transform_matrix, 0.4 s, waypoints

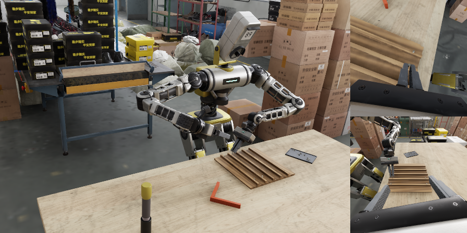R 390 -282 242, 2 89 -46, 98 8 20, 100. L 276 -69 49, 8 -66 -75, -99 -15 3, 6. Base. Camera 1439 -1162 897, -78 48 -39, 50 86 5
right matrix: -0.214 0.977 0.018 0.390 0.450 0.082 0.889 -0.282 0.867 0.198 -0.457 0.242; gripper: 0.100
left matrix: 0.128 -0.989 0.076 0.276 -0.740 -0.147 -0.657 -0.069 0.661 0.028 -0.750 0.049; gripper: 0.006
base: 0.000 0.000 0.000

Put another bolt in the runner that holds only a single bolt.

right matrix: -0.214 0.977 0.018 0.389 0.450 0.082 0.889 -0.282 0.867 0.198 -0.457 0.242
left matrix: 0.128 -0.989 0.076 0.276 -0.740 -0.146 -0.657 -0.069 0.661 0.028 -0.750 0.043; gripper: 0.000
